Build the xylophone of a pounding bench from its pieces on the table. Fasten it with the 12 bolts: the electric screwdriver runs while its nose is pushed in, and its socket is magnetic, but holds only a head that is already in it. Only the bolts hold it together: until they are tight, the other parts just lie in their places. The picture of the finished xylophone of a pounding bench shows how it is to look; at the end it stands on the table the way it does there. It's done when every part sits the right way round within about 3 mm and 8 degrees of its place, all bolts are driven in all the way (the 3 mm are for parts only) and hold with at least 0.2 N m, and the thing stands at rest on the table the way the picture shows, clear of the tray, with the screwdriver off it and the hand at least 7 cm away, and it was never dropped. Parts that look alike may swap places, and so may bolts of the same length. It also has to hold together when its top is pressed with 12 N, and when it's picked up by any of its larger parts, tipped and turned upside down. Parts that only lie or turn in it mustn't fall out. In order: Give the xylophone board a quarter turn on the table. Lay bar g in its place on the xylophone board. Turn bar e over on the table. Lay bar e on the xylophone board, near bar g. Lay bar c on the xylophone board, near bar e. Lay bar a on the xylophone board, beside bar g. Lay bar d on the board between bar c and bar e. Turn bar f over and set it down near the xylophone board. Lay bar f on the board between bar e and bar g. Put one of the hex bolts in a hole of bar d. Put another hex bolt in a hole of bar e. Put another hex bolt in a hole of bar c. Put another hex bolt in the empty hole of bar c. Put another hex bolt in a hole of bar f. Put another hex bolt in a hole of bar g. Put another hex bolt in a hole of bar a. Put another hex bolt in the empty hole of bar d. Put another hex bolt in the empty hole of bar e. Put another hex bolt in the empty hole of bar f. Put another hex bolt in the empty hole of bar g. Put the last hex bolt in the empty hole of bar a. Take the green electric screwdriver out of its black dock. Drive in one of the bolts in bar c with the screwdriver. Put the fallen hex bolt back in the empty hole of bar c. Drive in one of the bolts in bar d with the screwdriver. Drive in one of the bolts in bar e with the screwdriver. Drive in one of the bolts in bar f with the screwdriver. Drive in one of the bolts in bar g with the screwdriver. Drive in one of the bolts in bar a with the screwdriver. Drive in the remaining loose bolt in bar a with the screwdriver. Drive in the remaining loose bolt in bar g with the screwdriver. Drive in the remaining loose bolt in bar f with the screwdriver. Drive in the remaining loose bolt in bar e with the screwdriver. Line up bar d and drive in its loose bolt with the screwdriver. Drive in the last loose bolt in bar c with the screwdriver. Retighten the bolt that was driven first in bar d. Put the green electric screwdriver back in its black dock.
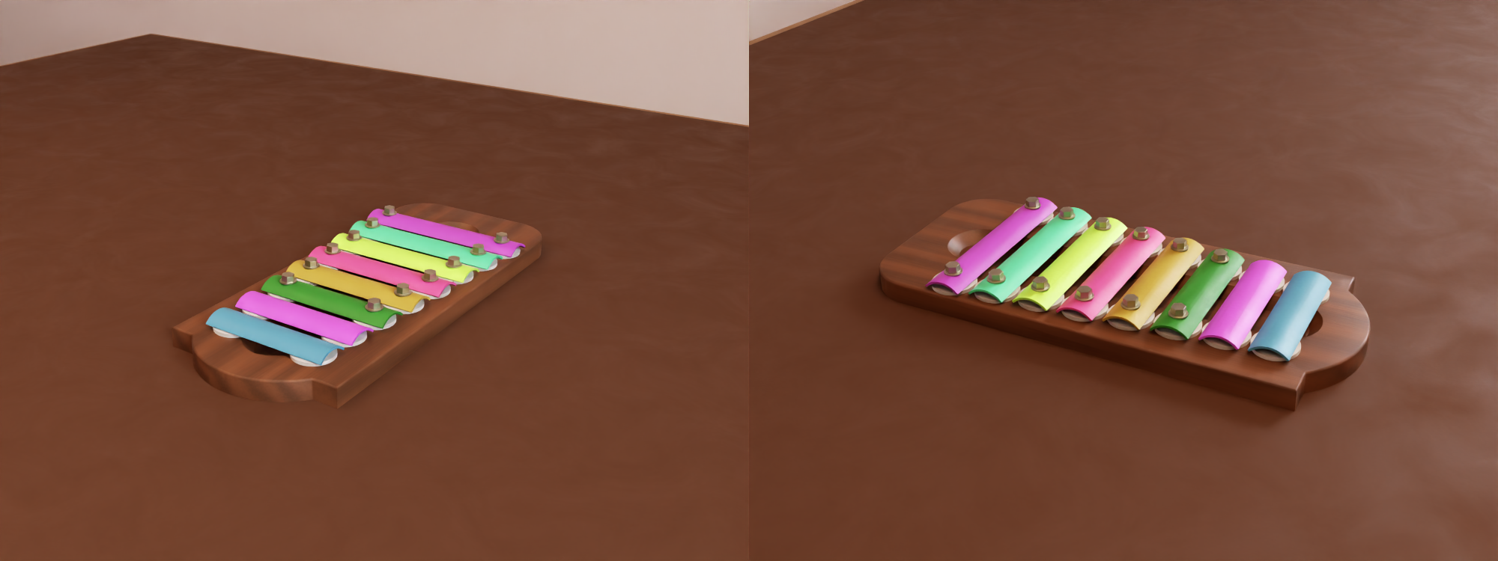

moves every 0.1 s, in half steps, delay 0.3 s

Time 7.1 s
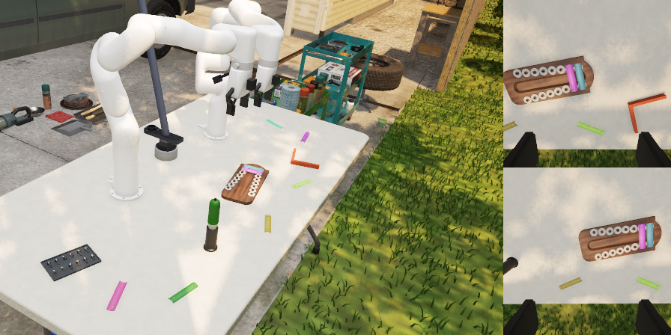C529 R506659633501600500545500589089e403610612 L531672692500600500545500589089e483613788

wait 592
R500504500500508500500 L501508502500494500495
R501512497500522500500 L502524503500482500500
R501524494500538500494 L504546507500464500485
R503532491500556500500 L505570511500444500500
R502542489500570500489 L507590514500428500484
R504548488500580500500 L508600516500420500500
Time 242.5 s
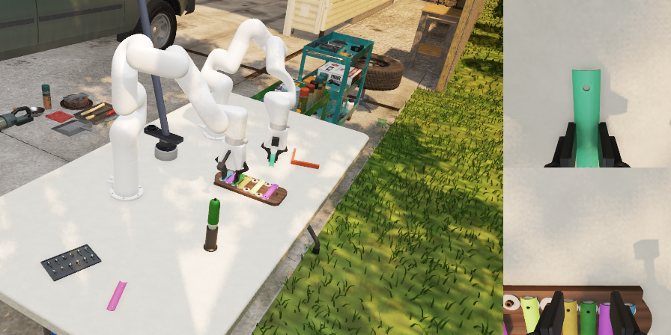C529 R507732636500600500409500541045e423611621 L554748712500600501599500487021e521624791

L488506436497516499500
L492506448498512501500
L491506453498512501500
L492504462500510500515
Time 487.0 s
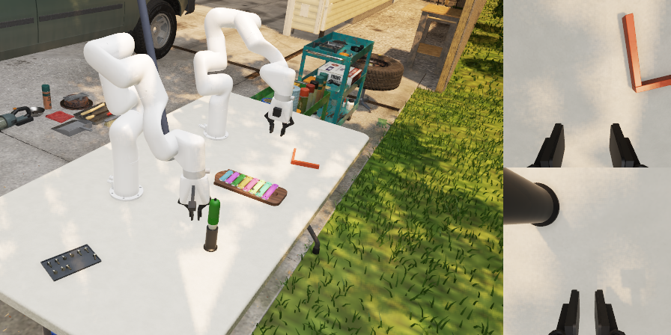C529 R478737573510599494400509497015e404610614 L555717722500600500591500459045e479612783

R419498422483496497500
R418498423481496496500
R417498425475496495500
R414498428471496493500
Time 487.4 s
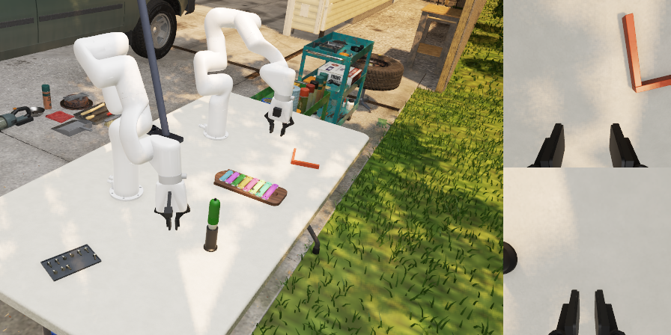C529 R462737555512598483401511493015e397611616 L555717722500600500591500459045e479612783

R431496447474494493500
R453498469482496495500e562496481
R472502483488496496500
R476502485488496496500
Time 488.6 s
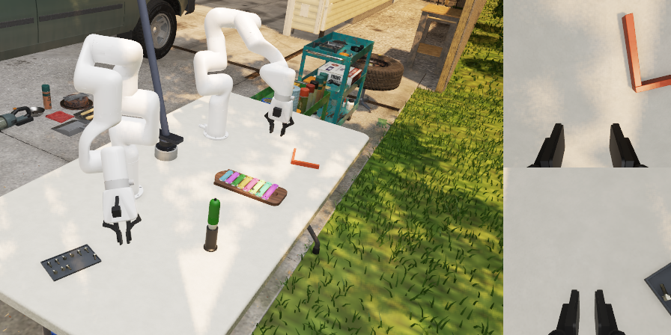C529 R427736530526580446404516477015e407611603 L555717722500600500591500459045e479612783

R461524492475494491500
R488530496488496496500
R496528498 L500500500
R504516499
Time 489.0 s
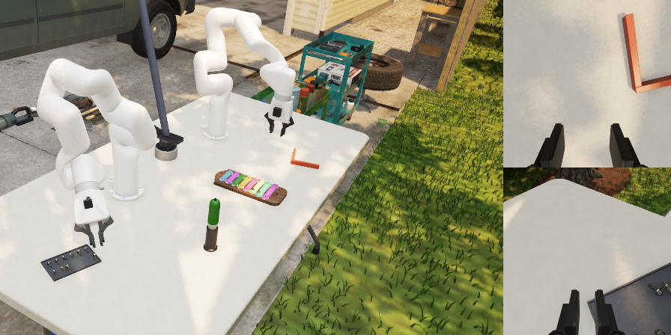C529 R410736525538554425408514463015e385629575 L555717722500600500591500459045e479612783

R503508501
hold
hold
hold
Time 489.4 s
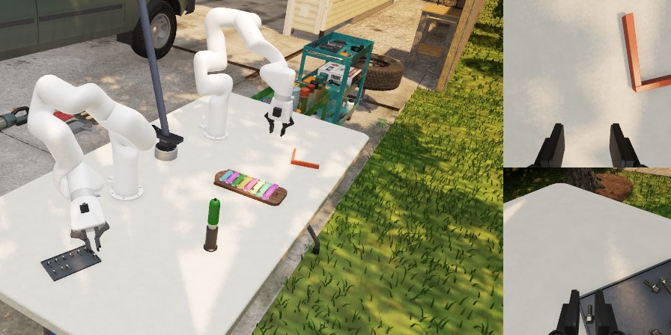C529 R408741525541549423409513461015e379639568 L555717722500600500591500459045e479612783

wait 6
R499504498500502500500
R499506498
R500508500
R499506498
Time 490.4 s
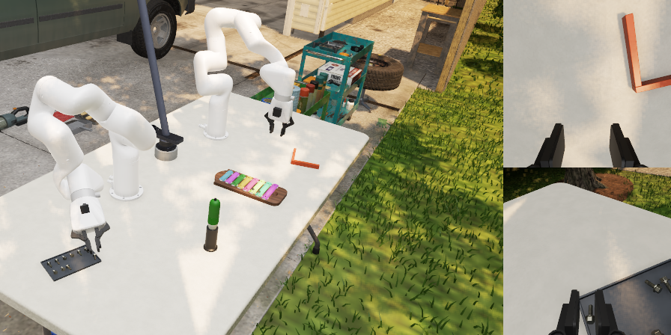C529 R408741524540549423409513461015e380639567 L555717722500600500591500459045e479612783

R500508500502500499500
R500510500
R498512501
R500508500
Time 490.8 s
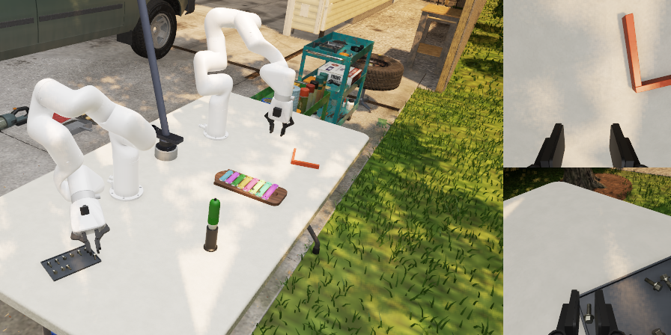C529 R408743524540549423409513461015e379641566 L555717722500600500591500459045e479612783

R500504500
hold
hold
R500500500500500500493
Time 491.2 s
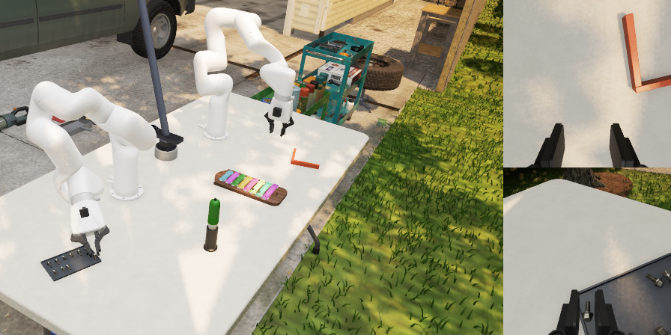C529 R408745524540549423409514461015e378643565 L555717722500600500591500459045e479612783

hold
hold
hold
hold
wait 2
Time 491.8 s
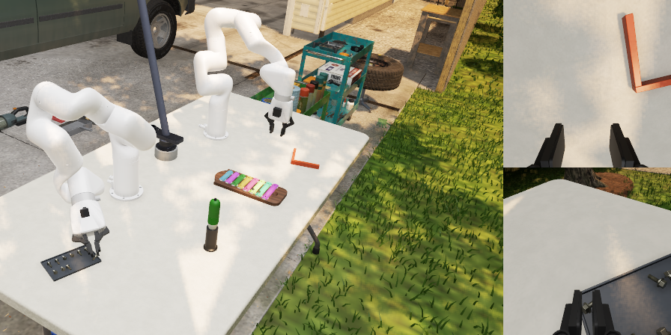C529 R408745524541549423409514461006e378643565 L555717722500600500591500459045e479612783

hold
hold
hold
hold
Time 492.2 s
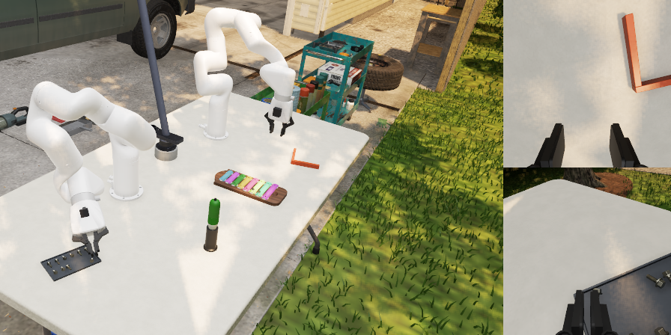C529 R408745524540549423409514461006e378643565 L555717722500600500591500459045e479612783

hold
R500502500500500500505
hold
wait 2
R501500502501500502503
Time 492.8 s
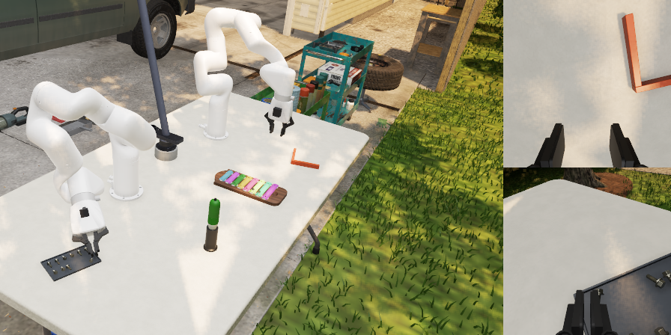C529 R408745524540549423409514461006e378643565 L555717722500600500591500459045e479612783

R501496502
R503490501500500500500
R500482500
R500480500
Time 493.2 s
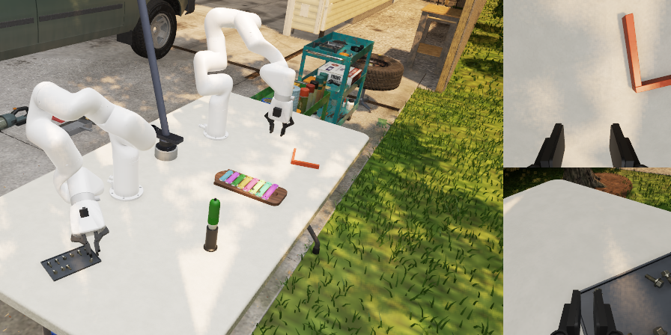C529 R407745524540549423409514462015e378643565 L555717722500600500591500459045e479612783

hold
hold
hold
hold
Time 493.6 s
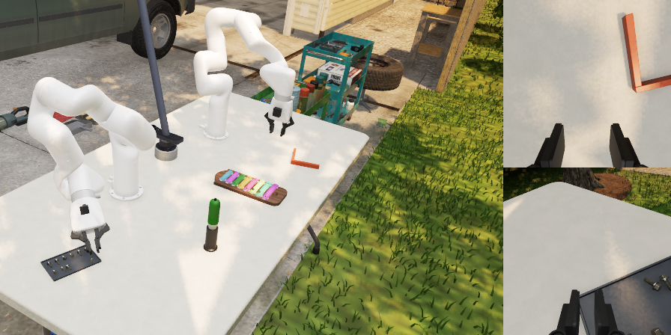C529 R408742524540549423409514462014e380639567 L555717722500600500591500459045e479612783

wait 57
R500494500
R499482498
R494472492498492501500
R479472476498474504500
R462480461495456511500
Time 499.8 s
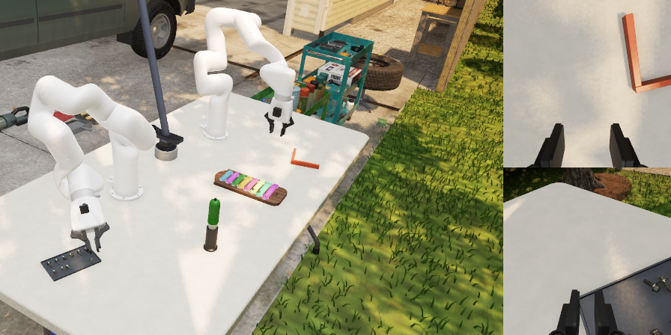C529 R408741524540549423409514462014e380638568 L555717722500600500591500459045e479612783

R446490452492442513500
R447500453493438512500
R448506458494446509500
R462510468494458506500
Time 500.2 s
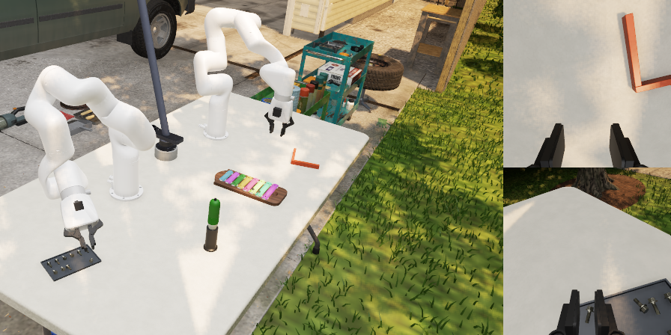C529 R404736520550549429416509447014e380633573 L555717722500600500591500459045e479612783

R476520482498474504500
R489526491498486501500
R497528495
R499522498
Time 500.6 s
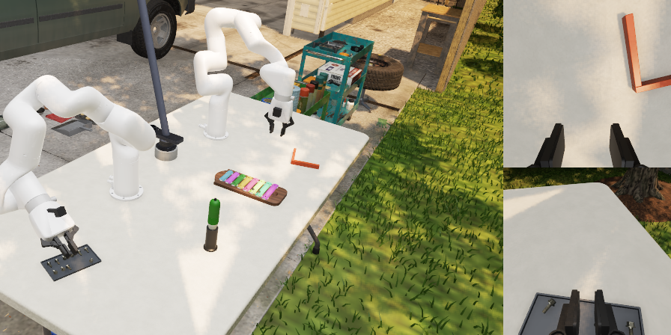C529 R394736512570550449441501420014e375642567 L555717722500600500591500459045e479612783

R500510500
hold
R500500500
hold
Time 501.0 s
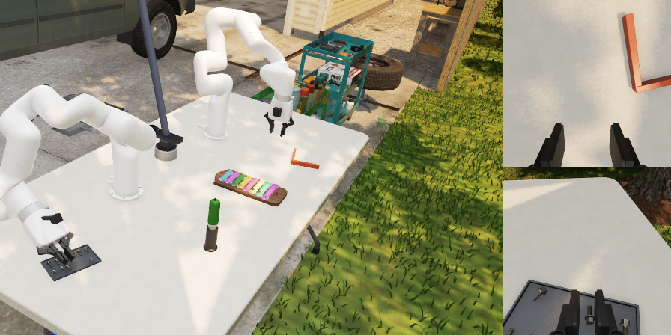C529 R393741510573550453446500416014e373649564 L555717722500600500591500459045e479612783

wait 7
R497500502
R491502504501498502500
R484504506
R484506506500498500500
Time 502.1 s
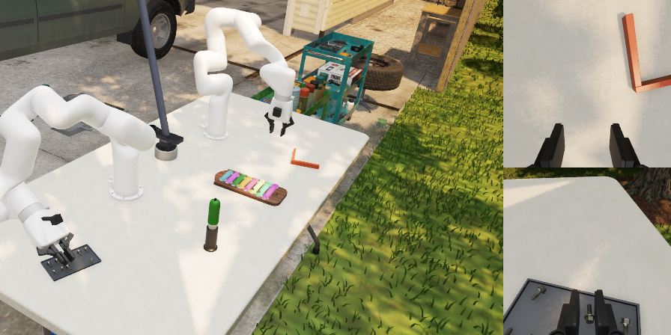C529 R393742510573550453446500416014e373649564 L555717722500600500591500459045e479612783

R489508505
R494510502
R502510499
R507506496
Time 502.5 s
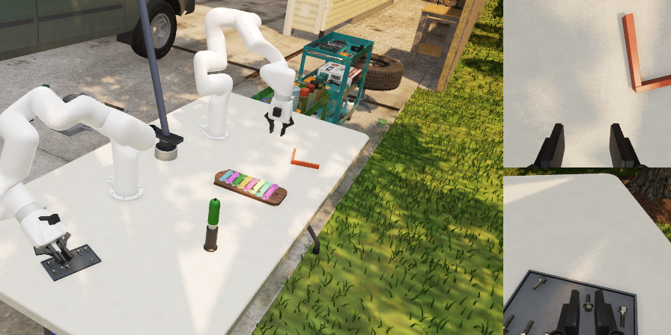C529 R390743511573550454447500415014e372650564 L555717722500600500591500459045e479612783

R510502493
R513502494
R513502494
R513502494
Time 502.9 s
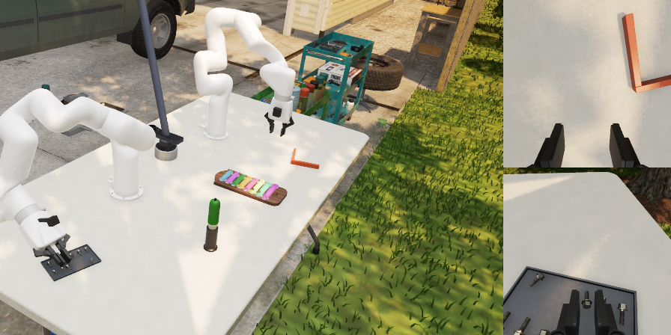C529 R390744511573550454447500415014e371651564 L555717722500600500591500459045e479612783

R509500496
R502498499
R500496500
hold
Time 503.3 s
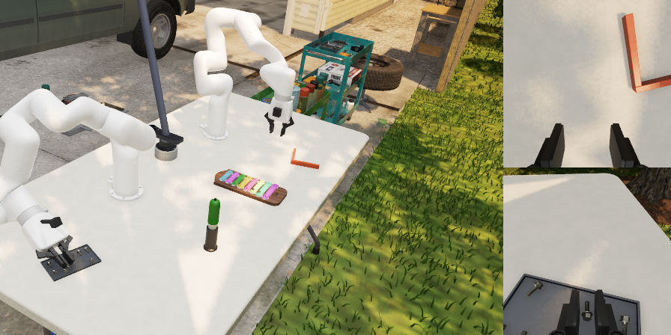C529 R392744510573550454447499415014e372651563 L555717722500600500591500459045e479612783

hold
hold
hold
hold
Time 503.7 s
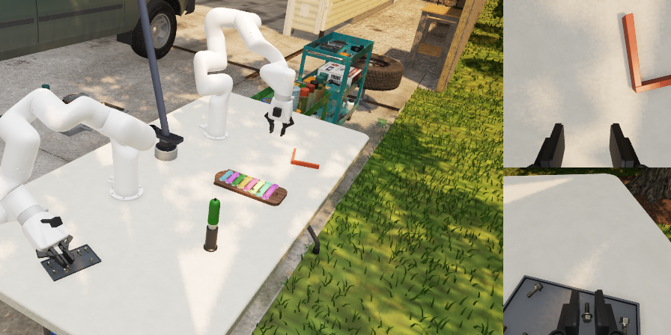C529 R393744510573550454447500415014e373651563 L555717722500600500591500459045e479612783

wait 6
R500502500
R500504500
R500506500
R500506500
R502508499
hold
R503508501500500500494
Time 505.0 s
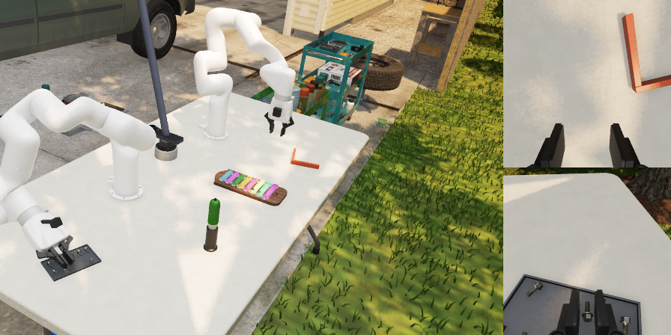C529 R393744510573550454447500415014e372651563 L555717722500600500591500459045e479612783

hold
hold
hold
hold
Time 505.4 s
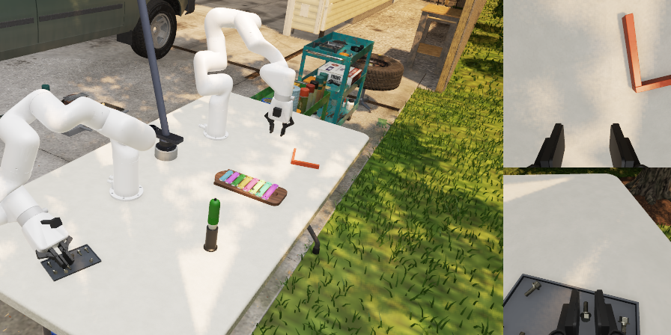C529 R392744509573550453447499415014e372651563 L555717722500600500591500459045e479612783

hold
R502508503504500499496
hold
R501508502503500501500
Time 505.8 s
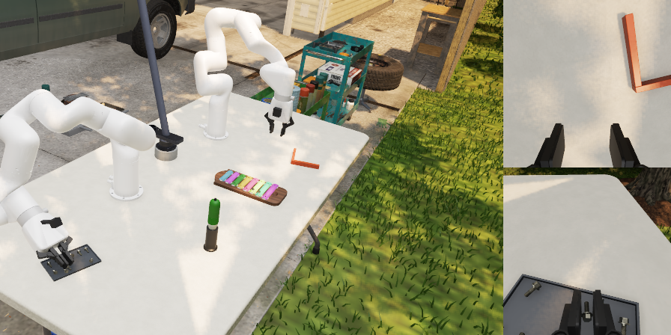C529 R392744509573549453447498415011e372651563 L555717722500600500591500459045e479612783

hold
hold
hold
R501508502503500501514
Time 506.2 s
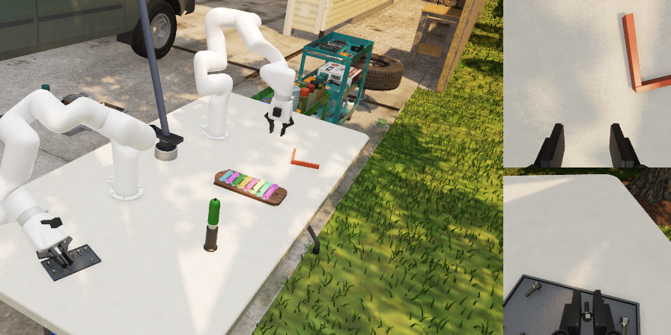C529 R393744509573550453447499415011e372651563 L555717722500600500591500459045e479612783

hold
R501508502503500501504
R501504502
R501498502e496496505
R501490502
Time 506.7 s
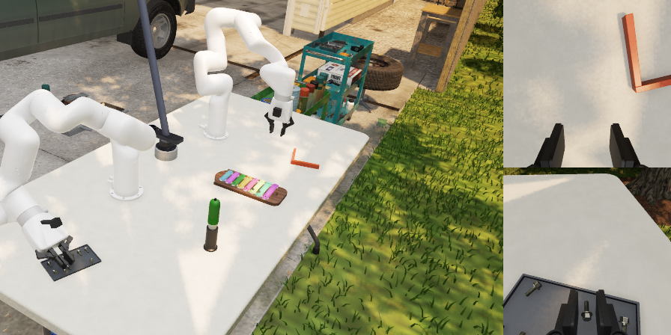C529 R392744510573550454447499415021e372651563 L555717722500600500591500459045e479612783

R501482502
R502482499
R500494500
hold
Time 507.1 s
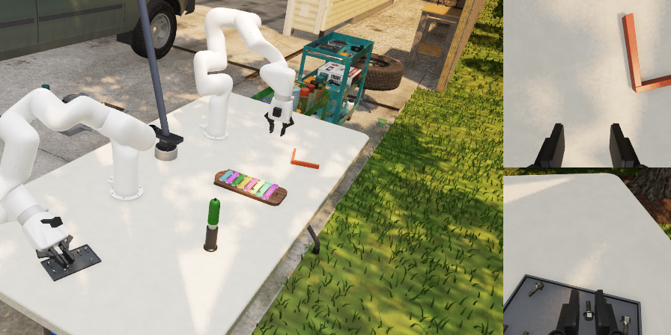C529 R393743510573550454447500415015e372651564 L555717722500600500591500459045e479612783

hold
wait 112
Re478498517
Re452496539
R498500501e438498555
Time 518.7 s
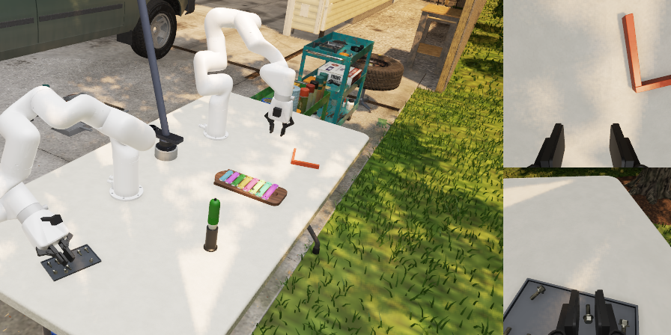C529 R393742510573550454447500415015e373649564 L555717722500600500591500459045e479612783

Re436506559
Re439512560
Re442518558
Re448524556
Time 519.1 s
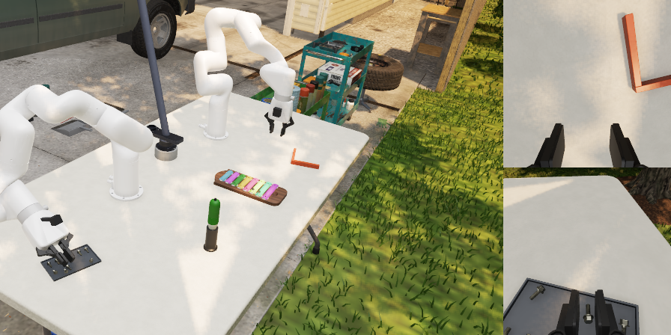C529 R393742510573550454447500415015e365648571 L555717722500600500591500459045e479612783

Re453530553
Re457534548
Re462536544
R500498500e469536540
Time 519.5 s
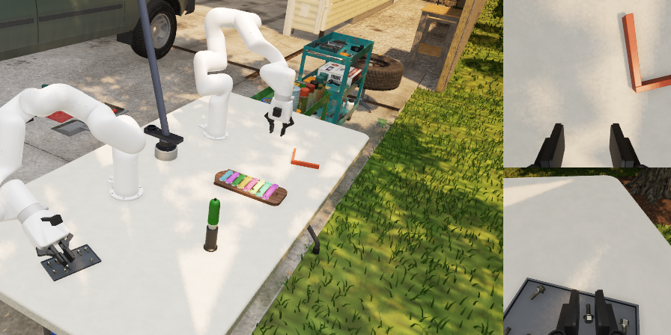C529 R393742510573550454447500415015e352652584 L555717722500600500591500459045e479612783

R500486500500504500500e479518538
R502472499500512500500
R505462497498538501500
R508464497498568501500
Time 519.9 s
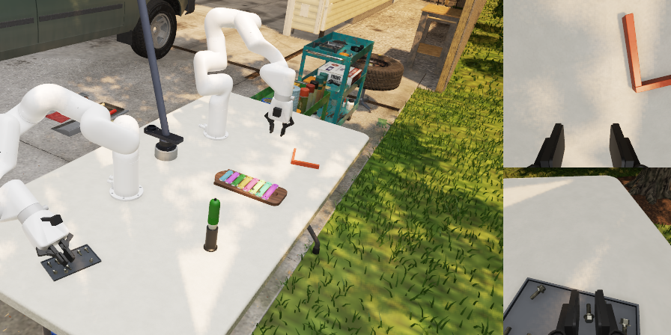C529 R393742510573550454446500416015e344660594 L555717722500600500591500459045e479612783

R503478505501568502500
R504484507501546502500
R502490503499534503500e494550588
R502494503498528501500e498536559
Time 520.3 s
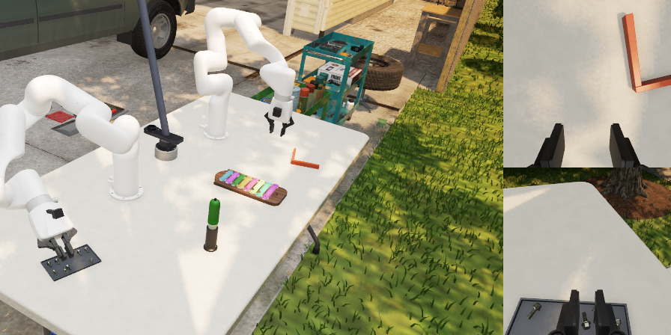C529 R393736509558550435426499433015e341657612 L555717722500600500591500459045e479612783

R504492502498526501500e506498527
R500496500501528502500e514456503
R504494499500528500500e521436491
R502494499500528500500e524434489
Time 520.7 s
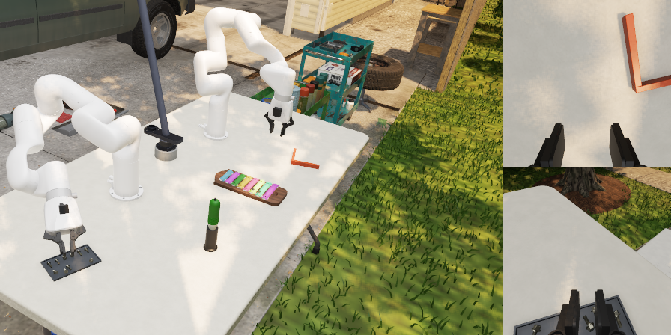C529 R394733510537551422410498456015e339665632 L555717722500600500591500459045e479612783

R503494501501528502500e526436488
R506494501501548502500e536424478
R508492502501574502500e551402447
R512494507502590503500e572388395
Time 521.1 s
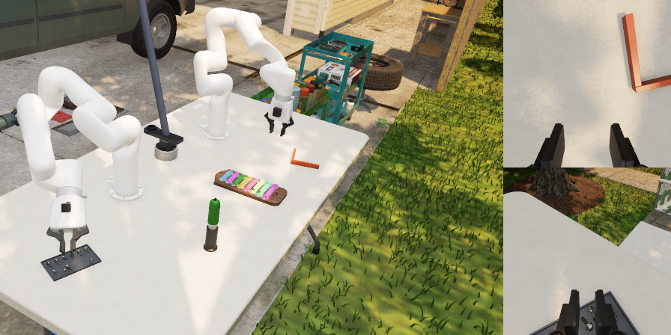C529 R394732509521550416403498475015e343655632 L555717722500600500591500459045e479612783

R504498509503600505500e570418348
R502498513503602505500
R506498516504610507500
R511500517507620507500
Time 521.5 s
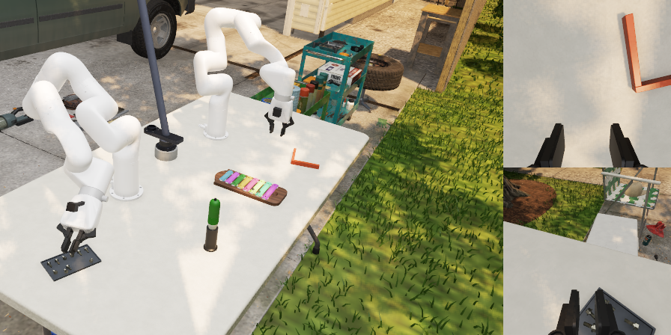C529 R396730509480551416402498521015e353637620 L555717722500600500591500459045e479612783

R519502521511626505500e610558304
R523504523511628502500e601576344
R523508523511626502500
R525512519510624501500e570586410 L500500500
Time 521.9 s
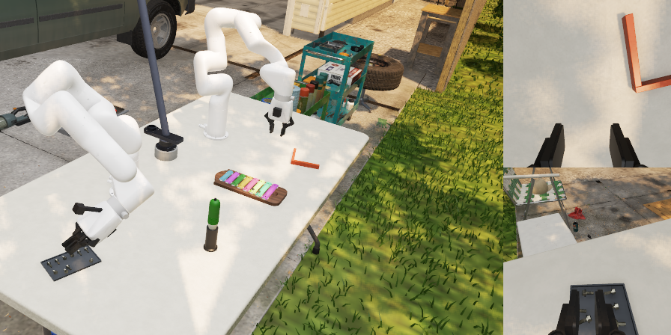C529 R396730510428551453443496582015e366636582 L555717722500600500591500459045e479612783

R524516518509624499500
R522520519511618498500e552548459
R527524516509612496500e571502477
R527526508505608497500e582480489
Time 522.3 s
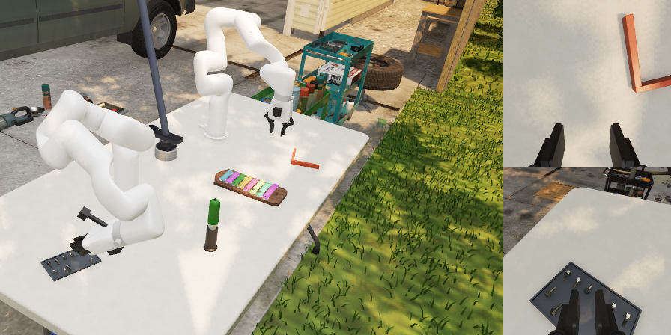C529 R400730514419552528528492596015e383651557 L555717722500600500591500459045e479612783

R523526499499588496500e562486495
R514528493497564495500e536496496
R508530494497536495500e518504495
R505530497
